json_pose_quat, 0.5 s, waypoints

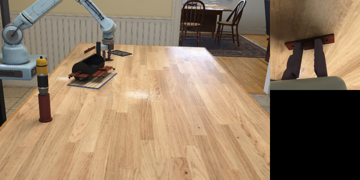R 614 71 17, 0 0 -100, 80 59 0, 23. Base. Camera 852 -1799 488, -3 94 -34, 100 5 3
{"arm": {"position": [0.614, 0.071, 0.017], "rotation": [0.001, 0.450, 0.893, 0.002], "gripper": 0.023}, "base": [0.000, 0.000, 0.000]}

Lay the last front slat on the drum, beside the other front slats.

{"arm": {"position": [0.614, 0.070, 0.025], "gripper": 0.016}}
